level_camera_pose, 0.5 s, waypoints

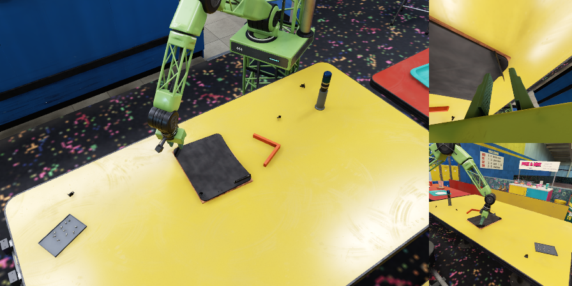R -194 1162 1059, 9 95 30, -95 0 30, 33. Base. Camera 1971, -2 73 68, 100 3 0
R451791515509595530405500530033 B500500500

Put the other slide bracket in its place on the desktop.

R452798516509595530405500530009
